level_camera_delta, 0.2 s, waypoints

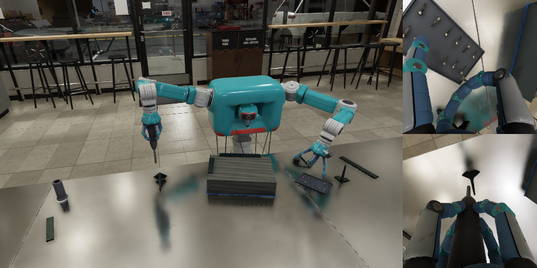R -235 542 1065, 1 100 0, 65 0 -76, 25, tips 0 -18 122, 15 0 123, 0 20 122, -23 0 122. L 501 719 1056, -40 91 -10, -64 -36 -68, 0, tips 0 5 111, 75 0 122, 0 -6 111, -76 0 122. Base. Camera 793, -1 45 89, 100 3 0

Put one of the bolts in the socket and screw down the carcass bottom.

R500499500500500500485t498522486i483507491m491464473r539506469 L498496505491515503500t500496497i500500500m500507495r500500500 B500500500
